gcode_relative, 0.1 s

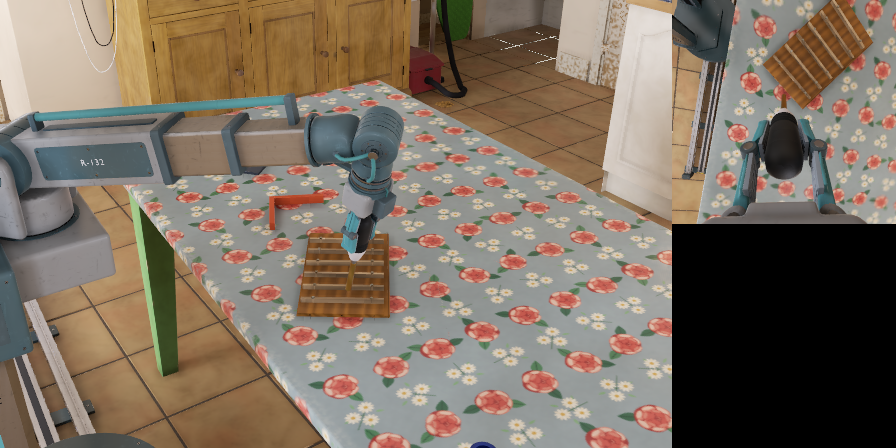R 503 -403 222, 5 33 -94, 96 26 14, 36. Base. Camera -124 -1386 914, 44 75 -50, 86 -52 -2

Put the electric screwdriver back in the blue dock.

G91 G1 X-3.2 Y-18.9 Z4.3 A-0.5 B0.4 C-0.1 S20.3
